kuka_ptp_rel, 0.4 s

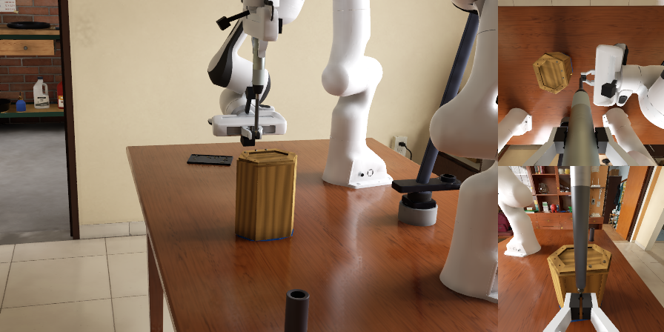R joints -52 7 60 152 91 74 25, 429 -119 219, 0 99 -15, 100 0 0, 2. L joints -61 -18 103 95 17 80 40, 429 -106 437, 1 0 -100, 0 -100 0, 31. Camera 859 1436 626, -25 -92 -29, -97 25 3

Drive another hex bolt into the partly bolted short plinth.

R: PTP_REL {A1 -0.27, A2 -2.73, A3 0.44, A4 0.35, A5 0.97, A6 1.97, A7 1.13}
R: GRIP(5.4)
L: GRIP(21.5)
